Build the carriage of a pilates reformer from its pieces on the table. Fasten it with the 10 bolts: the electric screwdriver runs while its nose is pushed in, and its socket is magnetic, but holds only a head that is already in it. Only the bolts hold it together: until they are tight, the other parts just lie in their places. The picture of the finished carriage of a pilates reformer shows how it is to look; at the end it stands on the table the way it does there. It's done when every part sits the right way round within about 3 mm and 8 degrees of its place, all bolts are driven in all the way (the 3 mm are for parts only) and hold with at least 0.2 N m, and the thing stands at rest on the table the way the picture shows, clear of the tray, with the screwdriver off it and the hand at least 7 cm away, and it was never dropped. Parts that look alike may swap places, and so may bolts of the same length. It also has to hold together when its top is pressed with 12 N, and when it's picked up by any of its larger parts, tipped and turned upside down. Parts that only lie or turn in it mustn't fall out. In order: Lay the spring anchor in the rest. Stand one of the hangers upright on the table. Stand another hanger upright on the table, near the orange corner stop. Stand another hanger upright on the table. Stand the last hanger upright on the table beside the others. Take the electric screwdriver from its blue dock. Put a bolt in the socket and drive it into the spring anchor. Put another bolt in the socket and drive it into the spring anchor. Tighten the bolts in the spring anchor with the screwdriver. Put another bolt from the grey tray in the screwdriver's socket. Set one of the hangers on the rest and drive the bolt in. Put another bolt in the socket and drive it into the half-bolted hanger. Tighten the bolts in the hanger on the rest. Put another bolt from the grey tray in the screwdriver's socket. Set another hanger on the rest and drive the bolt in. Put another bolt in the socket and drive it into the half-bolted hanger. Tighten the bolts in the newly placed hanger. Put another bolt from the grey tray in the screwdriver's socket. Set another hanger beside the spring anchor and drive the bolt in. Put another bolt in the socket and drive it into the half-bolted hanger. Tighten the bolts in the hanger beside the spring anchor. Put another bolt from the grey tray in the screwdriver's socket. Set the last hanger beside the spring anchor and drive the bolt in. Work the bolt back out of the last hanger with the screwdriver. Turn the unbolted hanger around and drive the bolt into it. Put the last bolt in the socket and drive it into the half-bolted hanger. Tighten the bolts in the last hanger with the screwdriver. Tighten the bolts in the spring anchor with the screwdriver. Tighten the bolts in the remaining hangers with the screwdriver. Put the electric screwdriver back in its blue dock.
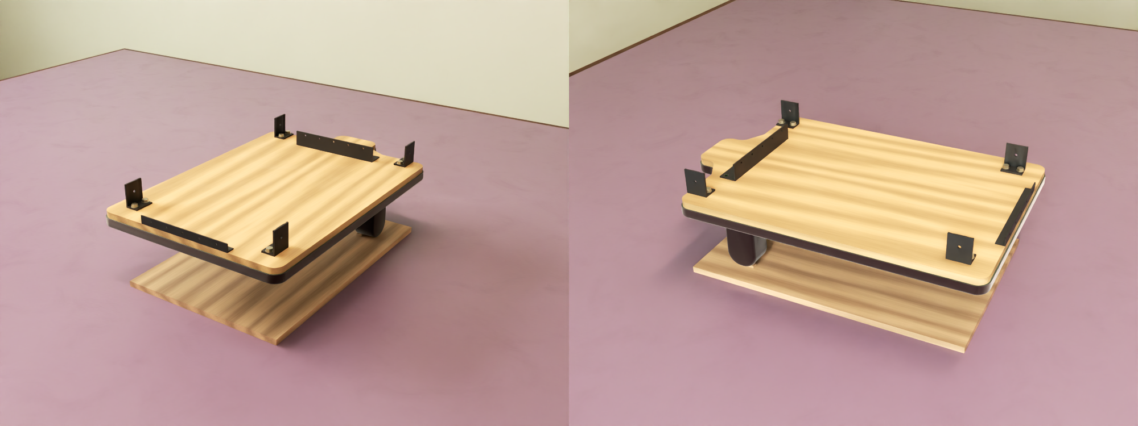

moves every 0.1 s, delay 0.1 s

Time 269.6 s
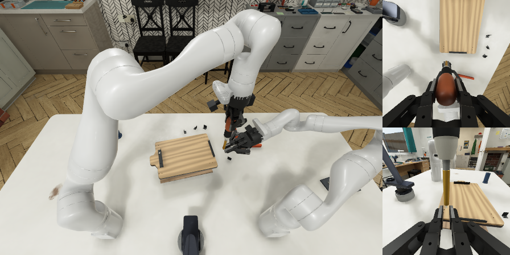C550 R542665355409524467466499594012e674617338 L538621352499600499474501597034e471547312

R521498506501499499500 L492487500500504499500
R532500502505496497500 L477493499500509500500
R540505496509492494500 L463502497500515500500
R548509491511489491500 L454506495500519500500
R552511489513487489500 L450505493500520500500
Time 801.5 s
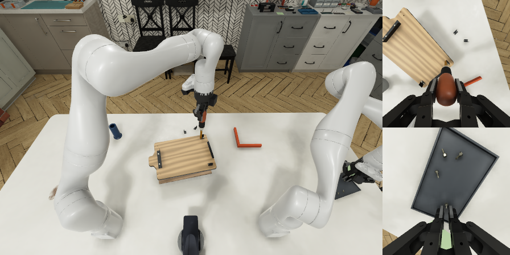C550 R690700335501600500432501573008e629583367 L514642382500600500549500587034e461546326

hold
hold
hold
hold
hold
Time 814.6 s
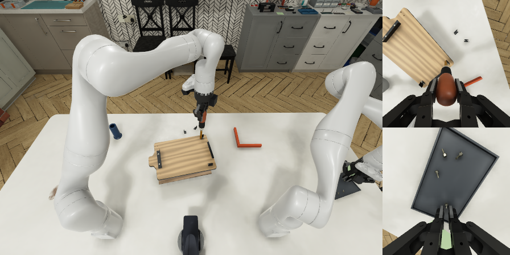C550 R690700335501600500432501573008e629583367 L514642382500600500549500587034e461546326

hold
hold
hold
hold
hold
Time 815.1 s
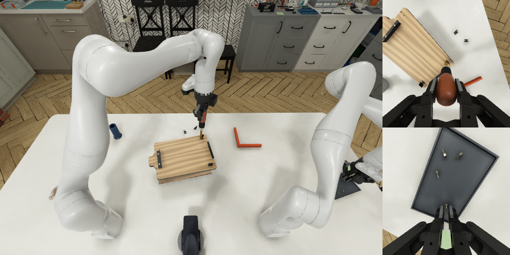C550 R690700335501600500432501573008e629583367 L514642382500600500549500587034e461546326

hold
L500502500
L500507500
L500509500
hold
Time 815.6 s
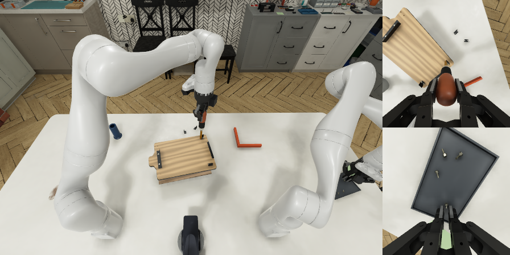C550 R690700335501600500432501573008e629583367 L514642382500600500549500587034e461546326

L500503500
L500499500
L500497500
L500497500
hold
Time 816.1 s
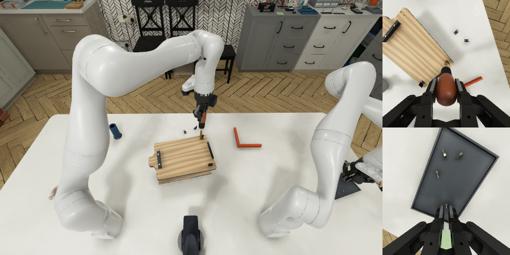C550 R690700335501600500432501573008e629583367 L513642382500600500548500587034e461546326

hold
L500498501
hold
hold
hold
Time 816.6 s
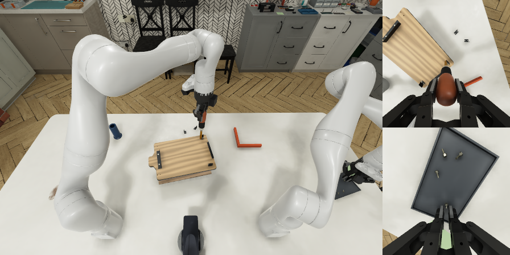C550 R690700335501600500432501573008e629583367 L513642382500600500549500587034e461546326

hold
hold
hold
hold
hold
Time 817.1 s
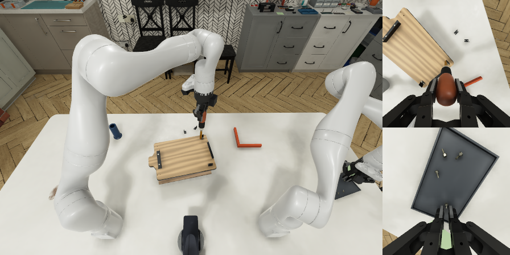C550 R690700335501600500432501573008e629583367 L513642382500600500549500587034e461546326

hold
hold
hold
hold
hold
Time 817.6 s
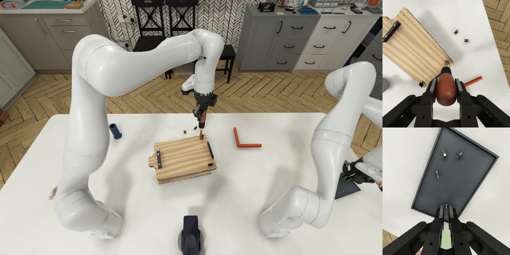C550 R690700335501600500432501573008e629583367 L513642382500600500549500587034e461546326

hold
hold
hold
hold
hold
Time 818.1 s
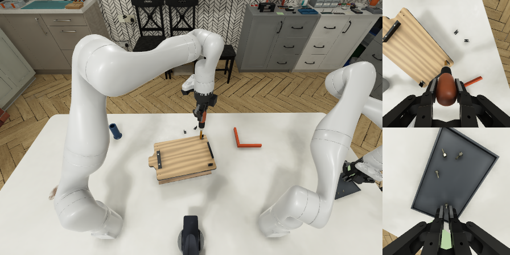C550 R690700335501600500432501573008e629583367 L513642382500600500549500587034e461546326

hold
hold
hold
hold
hold
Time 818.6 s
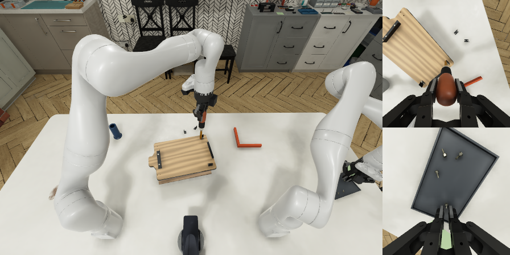C550 R690700335501600500432501573008e629583367 L513642382500600500549500587034e461546326

hold
hold
hold
hold
hold
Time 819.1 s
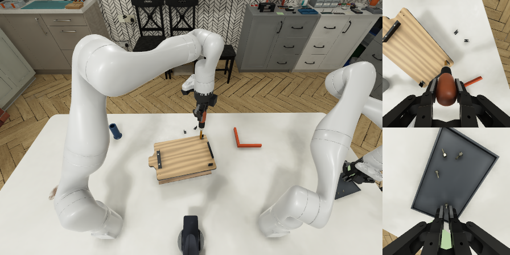C550 R690700335501600500432501573008e629583367 L513642382500600500549500587034e461546326

hold
hold
hold
hold
hold
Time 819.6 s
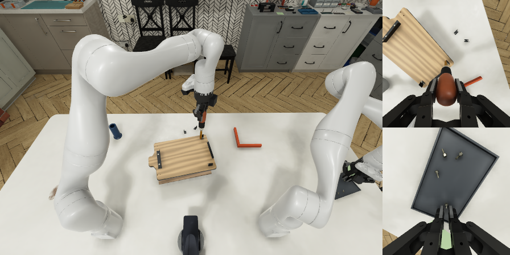C550 R690700335501600500432501573008e629583367 L513642382500600500549500587034e461546326

hold
hold
hold
hold
hold
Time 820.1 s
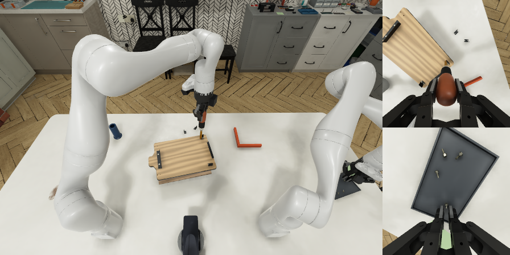C550 R690700335501600500432501573008e629583367 L513642382500600500549500587034e461546326

hold
hold
hold
hold
hold
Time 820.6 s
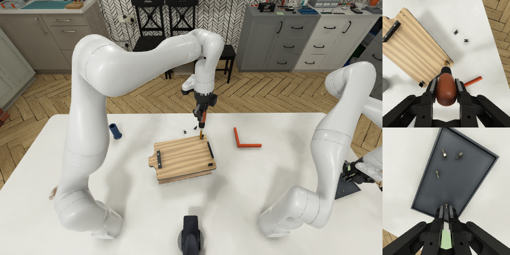C550 R690700335501600500432501573008e629583367 L513642382500600500549500587034e461546326

hold
hold
hold
hold
hold
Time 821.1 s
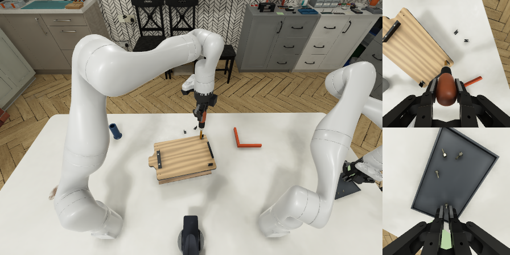C550 R690700335501600500432501573008e629583367 L513642382500600500549500587034e461546326

L500503500
L500507500
L500509500
L500507500
L500502500
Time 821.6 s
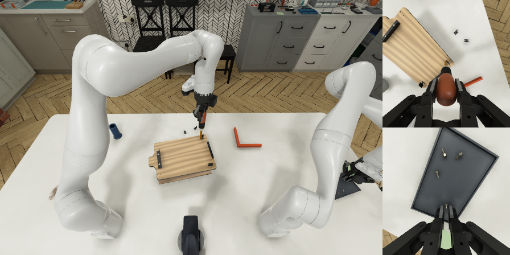C550 R690700335501600500432501573008e629583367 L513643382500600500549500587034e461546326

L500499500
L500497500
hold
L500497500
hold
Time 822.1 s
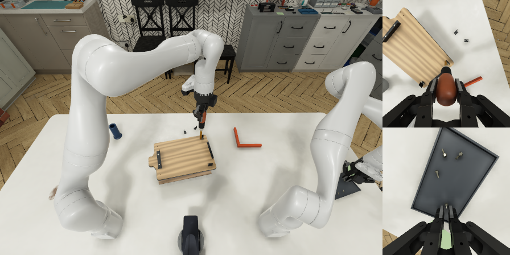C550 R690700335501600500432501573008e629583367 L513642382500600500549500587034e461546326

hold
hold
hold
hold
hold
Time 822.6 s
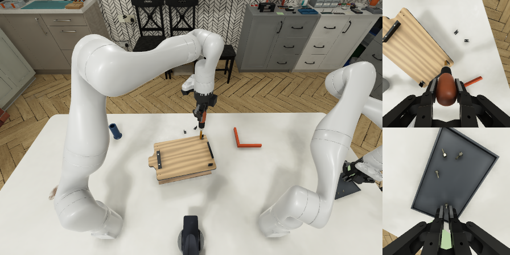C550 R690700335501600500432501573008e629583367 L513642382500600500549500587034e461546326

hold
hold
hold
hold
hold
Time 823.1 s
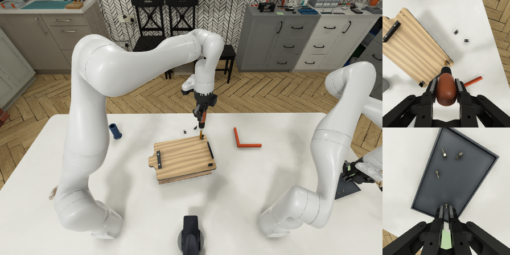C550 R690700335501600500432501573008e629583367 L513642382500600500549500587034e461546326

hold
hold
hold
hold
hold
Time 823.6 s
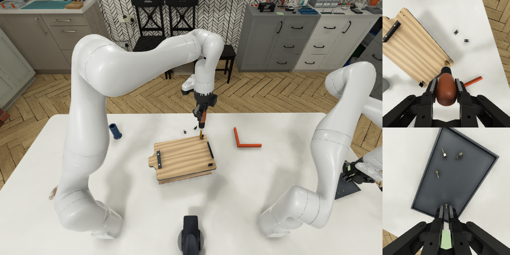C550 R690700335501600500432501573008e629583367 L513642382500600500549500587034e461546326

hold
hold
hold
hold
hold
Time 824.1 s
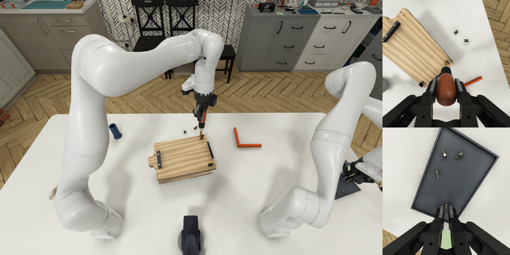C550 R690700335501600500432501573008e629583367 L513642382500600500549500587034e461546326

hold
hold
hold
hold
hold
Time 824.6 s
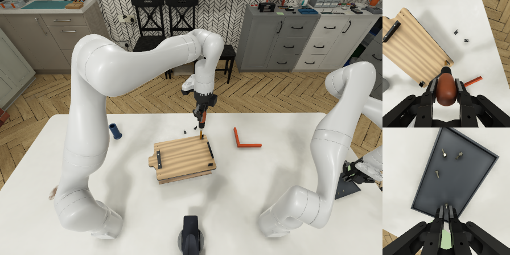C550 R690700335501600500432501573008e629583367 L513642382500600500549500587034e461546326

hold
hold
hold
hold
hold
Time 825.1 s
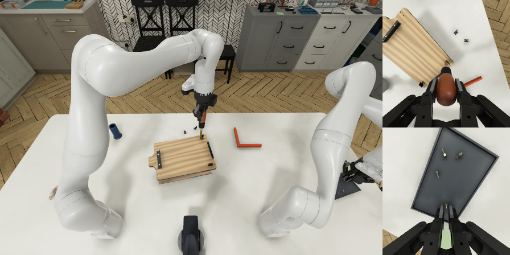C550 R690700335501600500432501573008e629583367 L513642382500600500549500587034e461546326

hold
hold
hold
hold
hold
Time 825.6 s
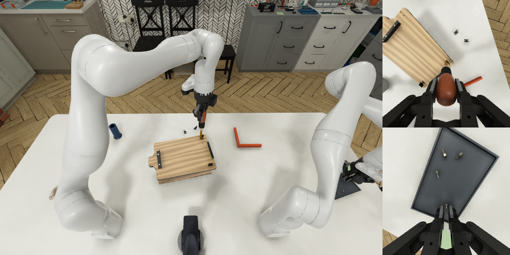C550 R690700335501600500432501573008e629583367 L513642382500600500549500587034e461546326

hold
hold
hold
hold
hold
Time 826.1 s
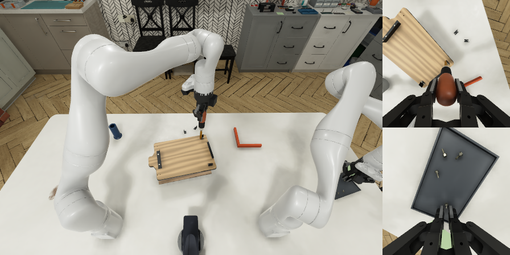C550 R690700335501600500432501573008e629583367 L513642382500600500549500587034e461546326

hold
hold
hold
hold
hold
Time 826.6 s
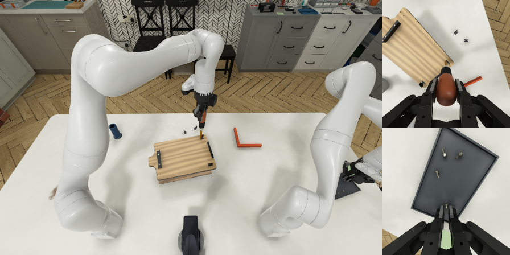C550 R690700335501600500432501573008e629583367 L513642382500600500549500587034e461546326

hold
hold
hold
L500503500
L500507500
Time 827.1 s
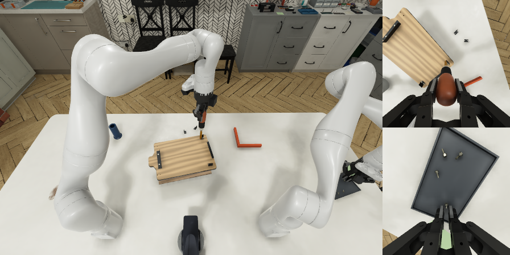C550 R690700335501600500432501573008e629583367 L513642382500600500549500587034e461546326

L500509500
hold
L500503500
L500499500
L500498500
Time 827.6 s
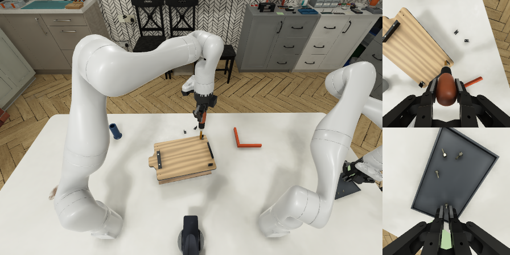C550 R690700335501600500432501573008e629583367 L513643382500600500548500587034e461546326

L500497500
hold
hold
hold
hold
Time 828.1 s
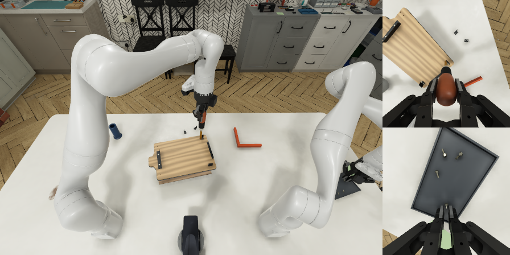C550 R690700335501600500432501573008e629583367 L513642382500600500548500587034e461546326

hold
hold
hold
hold
hold
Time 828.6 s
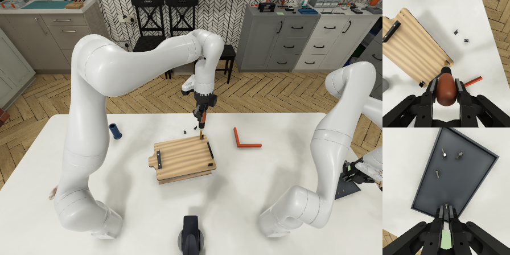C550 R690700335501600500432501573008e629583367 L513642382500600500549500587034e461546326

hold
hold
hold
hold
hold
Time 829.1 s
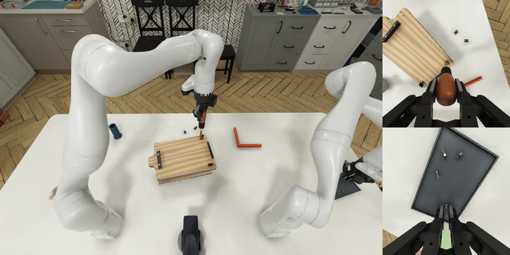C550 R690700335501600500432501573008e629583367 L513642382500600500549500587034e461546326

hold
hold
hold
hold
hold
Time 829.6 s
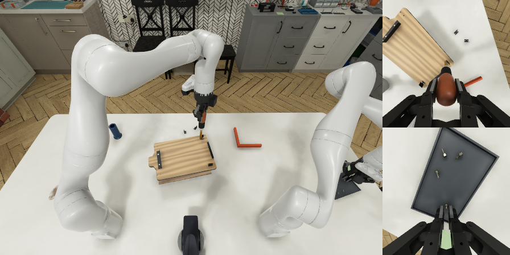C550 R690700335501600500432501573008e629583367 L513642382500600500549500587034e461546326

hold
hold
hold
hold
hold
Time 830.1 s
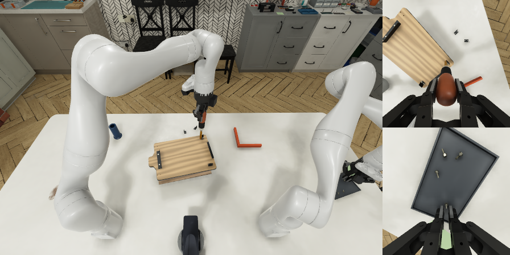C550 R690700335501600500432501573008e629583367 L513642382500600500549500587034e461546326

hold
hold
hold
hold
hold
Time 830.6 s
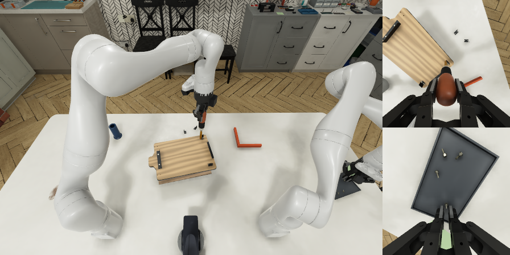C550 R690700335501600500432501573008e629583367 L513642382500600500549500587034e461546326

hold
hold
hold
hold
hold
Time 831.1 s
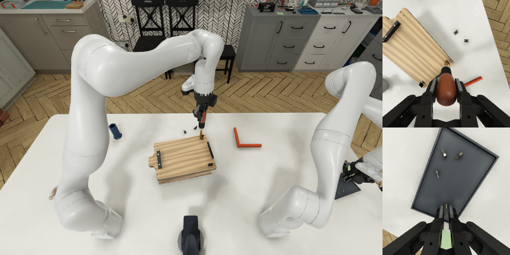C550 R690700335501600500432501573008e629583367 L513642382500600500549500587034e461546326

hold
hold
hold
hold
hold
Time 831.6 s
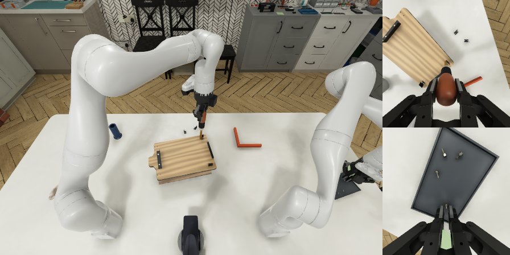C550 R690700335501600500432501573008e629583367 L513642382500600500549500587034e461546326

hold
hold
hold
hold
hold
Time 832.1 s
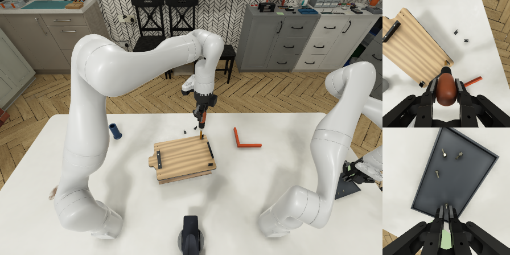C550 R690700335501600500432501573008e629583367 L513642382500600500549500587034e461546326

hold
hold
hold
hold
hold
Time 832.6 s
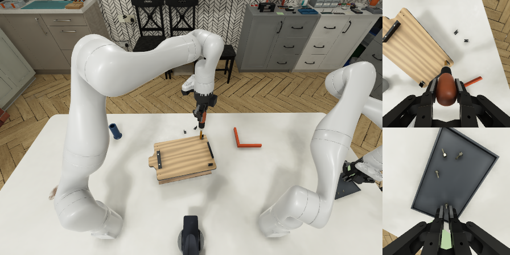C550 R690700335501600500432501573008e629583367 L513642382500600500549500587034e461546326

hold
hold
L500501500
L500505500
L500508500
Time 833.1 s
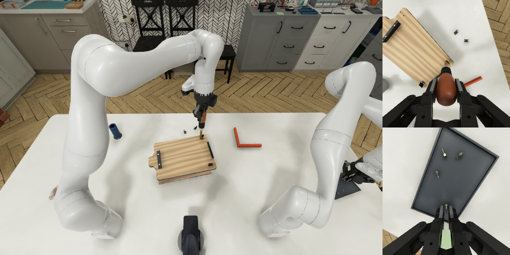C550 R690700335501600500432501573008e629583367 L513642382500600500549500587034e461546326

hold
L500503501
L500499501
L500498500
L500497500
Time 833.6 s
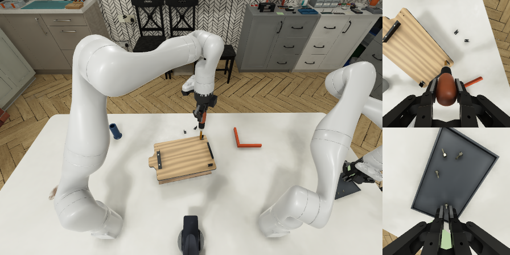C550 R690700335501600500432501573008e629583367 L513643382500600500549500587034e461546326

L500497501
hold
hold
hold
hold
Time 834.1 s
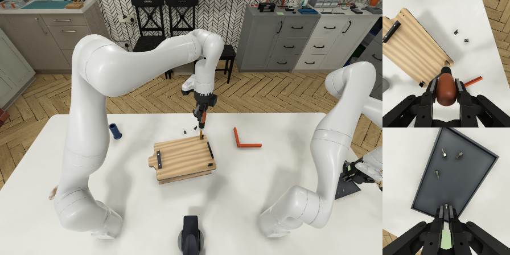C550 R690700335501600500432501573008e629583367 L513642382500600500549500587034e461546326

hold
hold
hold
hold
L500498500
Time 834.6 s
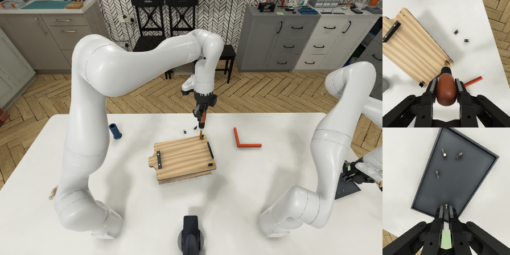C550 R690700335501600500432501573008e629583367 L513642382500600500549500587034e461546326

hold
hold
hold
hold
hold
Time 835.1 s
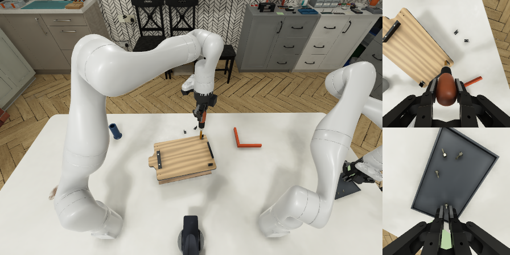C550 R690700335501600500432501573008e629583367 L513642382500600500549500587034e461546326

hold
hold
hold
hold
hold
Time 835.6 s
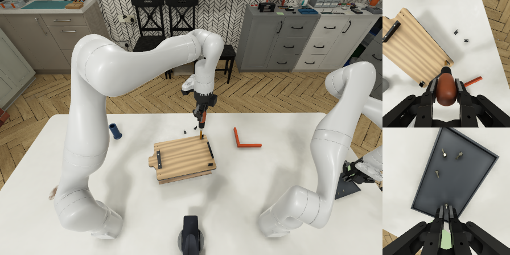C550 R690700335501600500432501573008e629583367 L513642382500600500549500587034e461546326

hold
hold
hold
hold
hold
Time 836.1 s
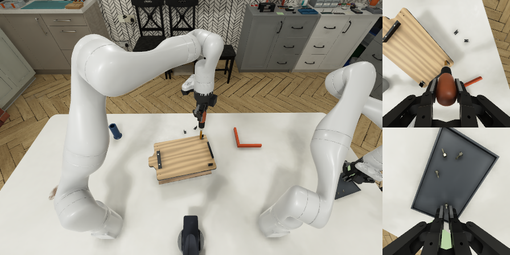C550 R690700335501600500432501573008e629583367 L513642382500600500549500587034e461546326

hold
hold
hold
hold
hold
